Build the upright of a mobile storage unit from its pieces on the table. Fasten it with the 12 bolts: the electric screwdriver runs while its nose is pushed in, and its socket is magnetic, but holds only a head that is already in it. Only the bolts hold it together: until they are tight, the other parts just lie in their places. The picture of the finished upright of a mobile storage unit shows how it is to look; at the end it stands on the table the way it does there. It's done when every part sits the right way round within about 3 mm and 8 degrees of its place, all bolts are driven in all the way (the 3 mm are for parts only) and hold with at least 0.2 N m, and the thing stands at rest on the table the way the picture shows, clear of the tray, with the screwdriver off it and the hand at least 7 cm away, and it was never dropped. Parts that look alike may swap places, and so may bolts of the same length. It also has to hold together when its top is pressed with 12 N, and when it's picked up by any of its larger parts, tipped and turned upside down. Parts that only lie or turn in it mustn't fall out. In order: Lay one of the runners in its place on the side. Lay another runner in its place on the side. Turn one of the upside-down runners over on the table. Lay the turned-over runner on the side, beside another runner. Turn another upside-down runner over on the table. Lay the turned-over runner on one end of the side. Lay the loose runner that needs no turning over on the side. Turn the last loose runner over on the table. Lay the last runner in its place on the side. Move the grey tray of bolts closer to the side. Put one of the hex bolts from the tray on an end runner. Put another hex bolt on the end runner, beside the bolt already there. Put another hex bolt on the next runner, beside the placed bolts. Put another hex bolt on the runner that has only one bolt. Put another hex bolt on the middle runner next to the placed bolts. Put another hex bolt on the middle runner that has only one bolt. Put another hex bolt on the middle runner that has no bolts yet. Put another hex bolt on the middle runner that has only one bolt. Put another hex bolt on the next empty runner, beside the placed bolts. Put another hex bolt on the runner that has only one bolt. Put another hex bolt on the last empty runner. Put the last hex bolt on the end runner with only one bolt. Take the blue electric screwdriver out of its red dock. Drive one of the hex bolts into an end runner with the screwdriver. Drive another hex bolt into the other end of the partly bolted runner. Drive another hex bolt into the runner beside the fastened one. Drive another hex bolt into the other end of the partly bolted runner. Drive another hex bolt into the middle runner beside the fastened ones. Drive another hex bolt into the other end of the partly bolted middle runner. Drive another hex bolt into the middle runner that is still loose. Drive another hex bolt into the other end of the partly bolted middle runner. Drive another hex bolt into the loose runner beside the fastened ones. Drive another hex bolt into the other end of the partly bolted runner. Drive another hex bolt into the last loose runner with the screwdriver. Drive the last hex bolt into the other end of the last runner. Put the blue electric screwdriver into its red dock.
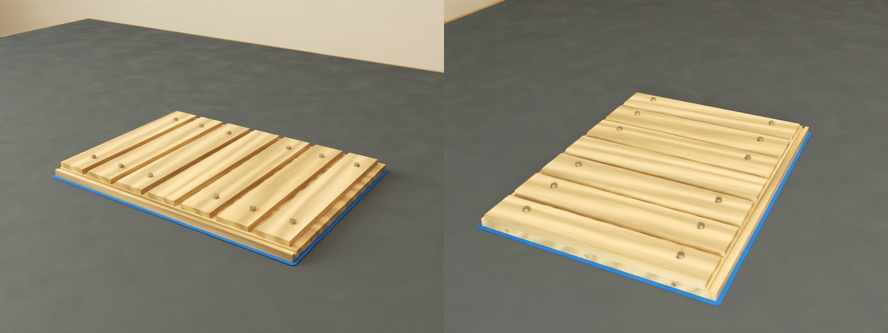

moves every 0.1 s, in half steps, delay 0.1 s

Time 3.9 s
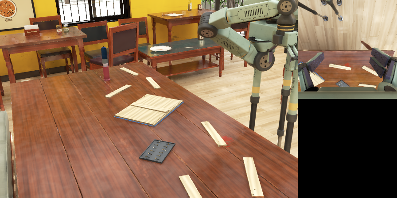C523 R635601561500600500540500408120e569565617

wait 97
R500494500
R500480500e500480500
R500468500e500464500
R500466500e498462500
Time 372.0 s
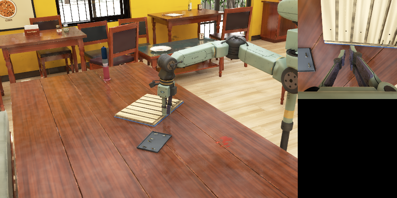C523 R512658578494600506545497589012e596592612

R478498404498492498500
R479500406498492498500
R477502407496492501500
R477502407496492501500
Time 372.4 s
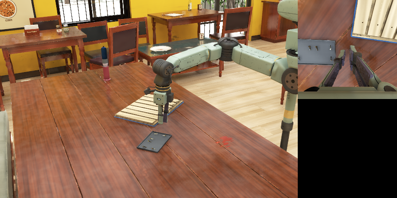C523 R507658557494600504539498592012e585592603

R481504416498494498500
R486510429498496498500
R489514451498496500500
R493514471
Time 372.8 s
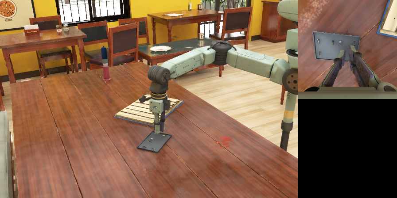C523 R503660540495600502535500593012e576594594

R497510488
R499504496
hold
hold
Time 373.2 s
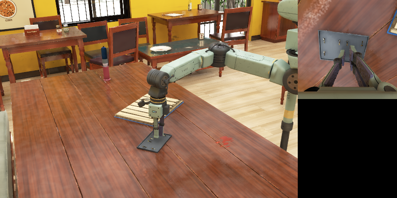C523 R502661537495600502535500594012e576594593

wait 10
R496502501
R489504505500502500500
R479506507500504500500
R474508510500506500500
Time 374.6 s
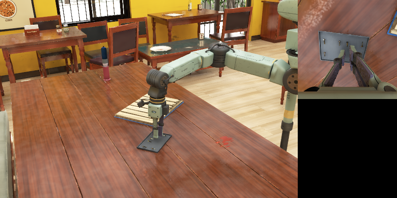C523 R501662538495600502535500594012e575595593

R481510506
R491512504
R496512501
R500512500
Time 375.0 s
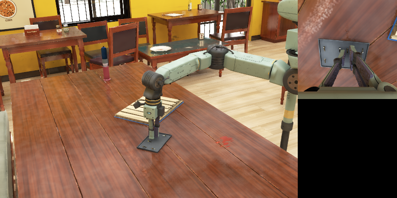C523 R497664539495600502538500593012e574597591

R500510500
R500506500
hold
R500504500
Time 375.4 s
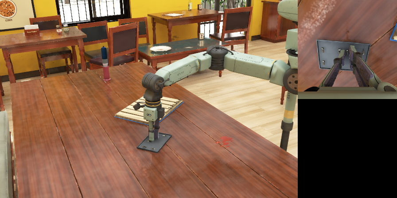C523 R497666539495600502537500593011e574597591

hold
hold
hold
R500504500500500500489
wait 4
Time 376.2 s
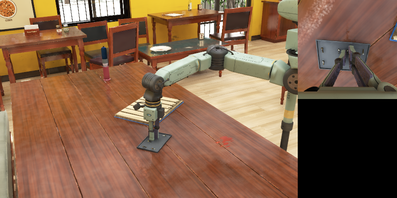C523 R497666539495600502538500593007e574597591

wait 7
R500502498
R500498498
R500494498
R500482502500498500500
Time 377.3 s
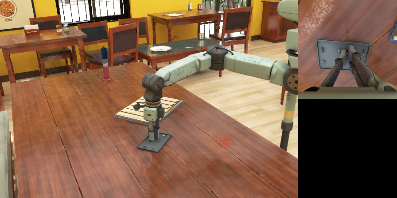C523 R497665539495600502537500593006e573597591

R501468506500494500500
R503468514500482500500
R505474523500466498500
R507484531499452496500
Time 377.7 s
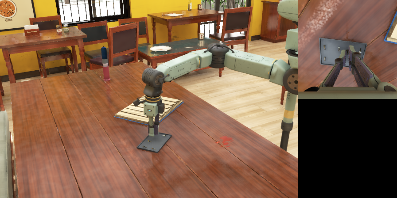C523 R498660541495600502531500595006e575595592

R509492539501444496500
R512498542502440498500
R512500542502438498500
R511500541501438496500
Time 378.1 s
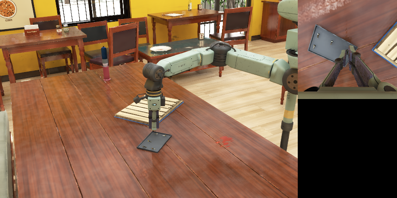C523 R500658550496600500485499599006e579595598

R511502541503438495500
R512502542503440497500
R512502542502440498500e519512522
R510500543502438498500
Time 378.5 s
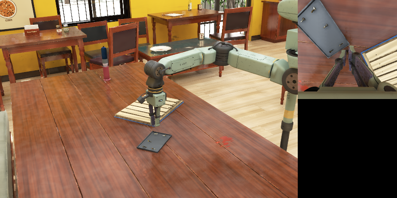C523 R502658559499600501442498581006e583596602

R510502543504438499500
R512500542504438499500
R511498541504438499500
R511496541504438499500
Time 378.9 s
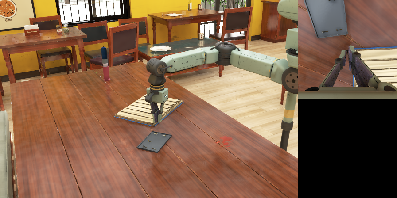C523 R505658569499600503411498545006e588597606

R512496542504438499500
R510498545504438499500
R512500542502438502500
R511502541502438502500
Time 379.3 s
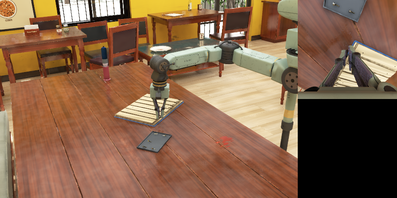C523 R507658578497600505400497500006e593597611

R509500541502438502500
R507500539502438502500
R507500541502438502500
R510498543502438502500
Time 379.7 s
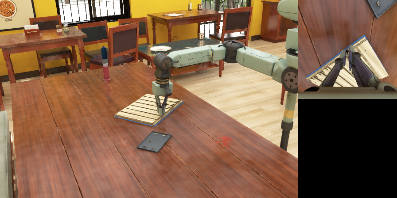C523 R509658587493600504411496454006e599597615

R511498541503438503500
R510502535503444503500
R509508529502454502500
R504510520500470502500
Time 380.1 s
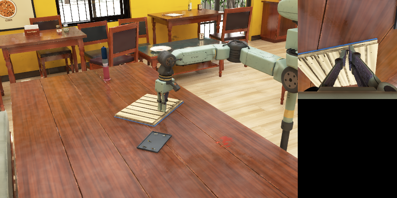C523 R511658595490599503439496421006e605599618

R502510510500486500500
R500508502500494500500
R500504500
hold
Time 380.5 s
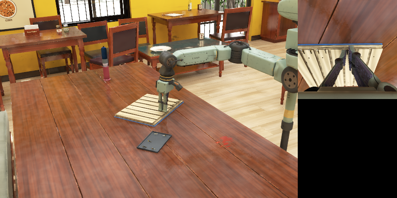C523 R512660597489599502448496415006e606600619

hold
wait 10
R500504500
R500510500
R500512502
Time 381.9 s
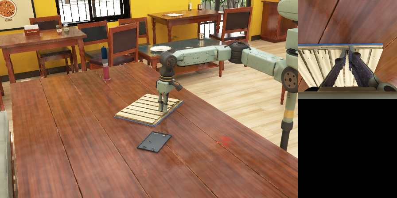C523 R512660597489599502448496415006e606600619

R500510502
R500508502
R498506502
hold
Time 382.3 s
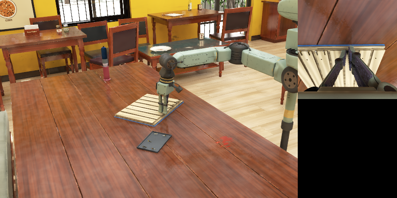C523 R512662598489599502448496415006e606601619

R498500500
R498500500
R498500500
R498502500
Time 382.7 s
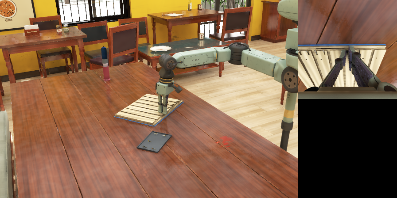C523 R511663598489599502448496415006e606601619

R496500501
hold
hold
R498500502
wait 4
R500500500500500502515
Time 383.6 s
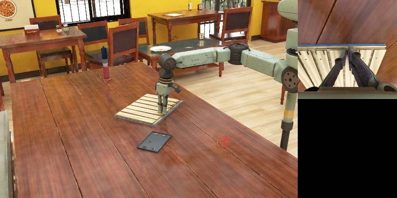C523 R511663598489599501448496415006e605601619

R500500500500500502505
hold
hold
hold
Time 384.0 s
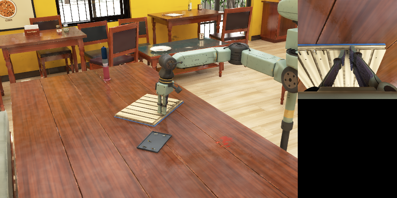C523 R511663598489599501448495415012e606601619

hold
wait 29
R500498500
hold
R500494498
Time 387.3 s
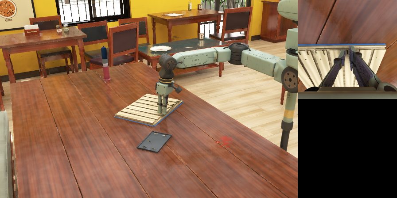C523 R511662598489599501448495415011e606601619

R499488496
R495484487
R487484470502498498500
R478486450
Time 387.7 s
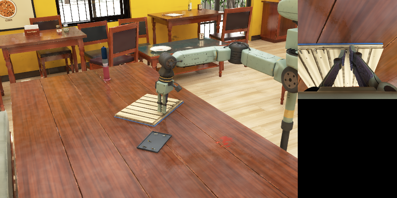C523 R510660596489599502448495415012e603600618

R470492431500498498500
R467496419500498498500
R468500415502498498500e444504461
R467500409502498498500
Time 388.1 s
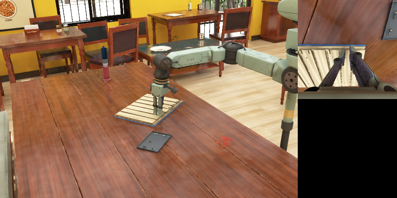C523 R504658580491600502450497414012e592599611

R464500406500498498500
R465500408500498498500
R464500406502498498500
R467500409502498498500
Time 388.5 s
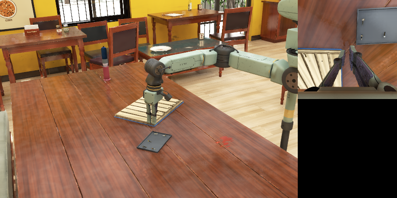C523 R496658560493600502451498413012e579599598

R469502409500496498500
R474506424
R480510439500498500500
R485510460
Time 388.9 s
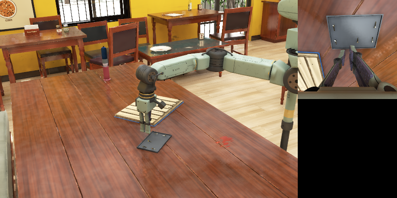C523 R490659543495600502452500412012e571599588

R491508477
R496506493500500500500
hold
hold
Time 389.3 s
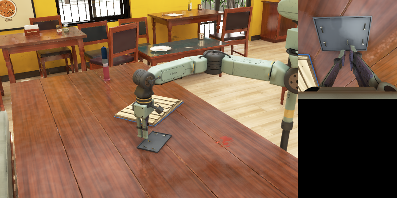C523 R488661537495600503453500412012e568600583

hold
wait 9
R505502497
R513504493
R522508489
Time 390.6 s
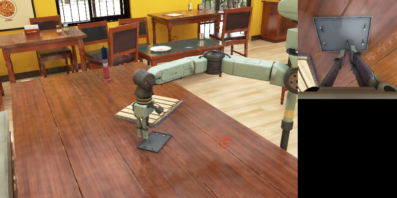C523 R489661537495600503453500412012e569600584

R527512484
R524514486
R513512495
R506512499
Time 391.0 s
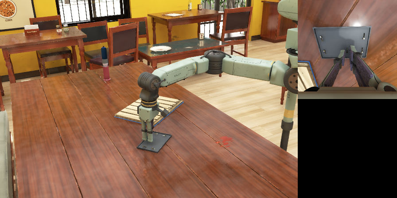C523 R494664534495600503453500412012e570601586

R502512500
R500510500
R500506500
R500504500
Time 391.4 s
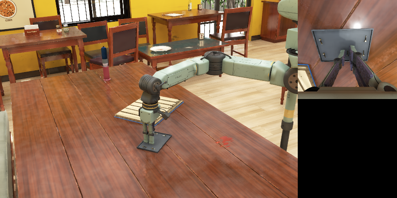C523 R494666534495600503453500412011e570602586

hold
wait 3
R500504500500500500489
hold
hold
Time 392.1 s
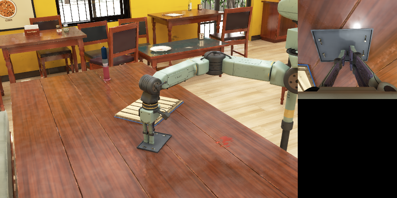C523 R494666534495600502453499412007e570602587

hold
hold
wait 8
R500500502
R500494500
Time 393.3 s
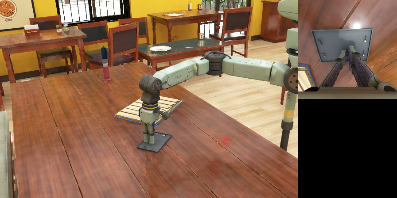C523 R495666534495600502453500412006e570602587

R500482502500502500500
R500468502500506500500
R503468512500518500500
R505474521500532498500
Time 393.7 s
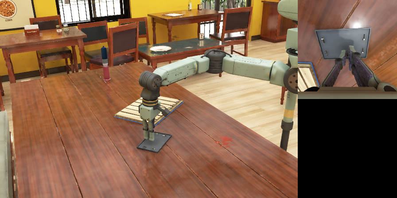C523 R495661535495600502449500414006e570600587

R507484529498544498500
R506492536498556498500
R509498539498560498500
R509500541498562498500
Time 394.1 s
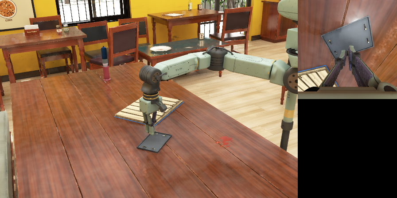C523 R496658543497600502419499442006e574598591

R511500541498562498500
R510500537496562499500
R508500537496562501500
R508498537498562500500
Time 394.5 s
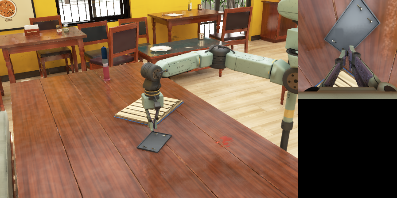C523 R499658551498600500401498486006e578597596

R511498539498562500500
R511500539496562501500
R509500539496562501500
R509498539498560500500e523504521
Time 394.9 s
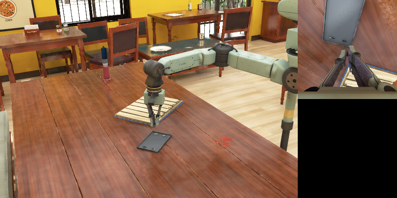C523 R501658560497600499405498533006e583597602

R511498541498560502500
R511500541498562502500
R509498541498562502500
R509500539498560502500
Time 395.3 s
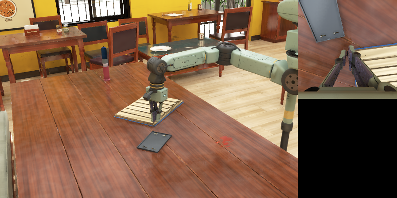C523 R503658569495600499431497572006e588597607

R508500537498560502500
R509500539500562502500
R509500539500562502500
R508500537501560504500
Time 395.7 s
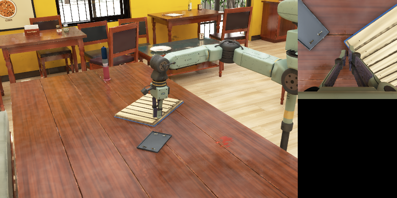C523 R505657577493600501470497595006e593595610

R509500539501562504500
R510500537501560504500
R511500539500562502500
R511498541500562502500
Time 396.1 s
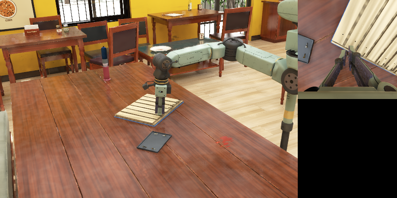C523 R507658585492600505517496598006e597593613

R510500537502556502500
R509506531502546502500
R505510521502532502500
R503510512500518502500e503510505
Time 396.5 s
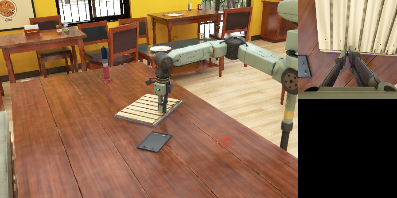C523 R509658592493599509550496587006e599592614

R501508504
hold
hold
hold
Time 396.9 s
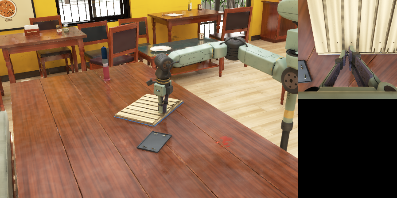C523 R509659592493599509552496585006e599593614

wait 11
R502506500
R502512500
R500514500
R498510500
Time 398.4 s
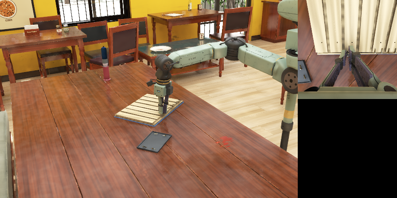C523 R509661592493599509552496585006e599594615

R498506500
R498504500
R498504500
R498502500
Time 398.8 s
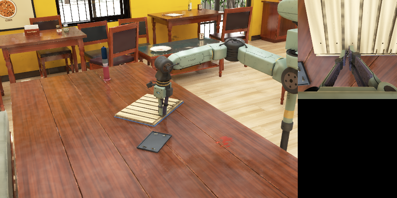C523 R509663593493599509552496585006e599595614

R497500503
hold
R498500500
R498500500
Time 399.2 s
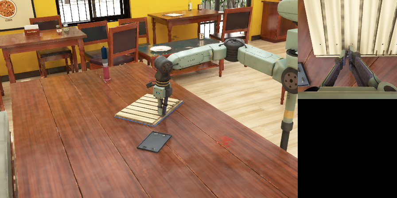C523 R508663593493599509552496585006e599595614

hold
hold
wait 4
R500500500500502500514
R500500500500502500505
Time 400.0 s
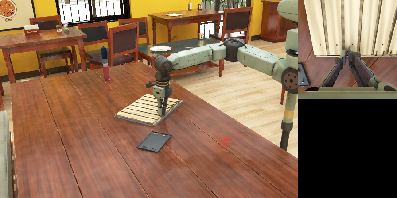C523 R508663593493599509553496585006e599595614

hold
hold
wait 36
R500498500
R500492500500498500500
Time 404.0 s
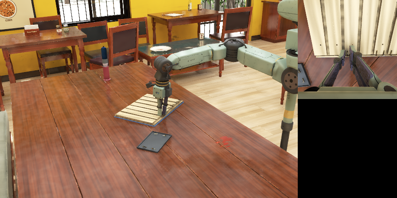C523 R508663593493599509553496585012e599595614

R500486498500496500500
R499484494500490500500
R495484489500478500500
R492488483500466500500
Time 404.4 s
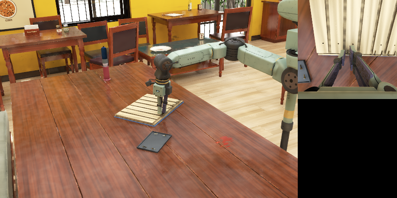C523 R508659592492599508545496589012e599594614

R491492477500454500500
R490496474498446500500
R491500471498442500500
R489502472500438500500
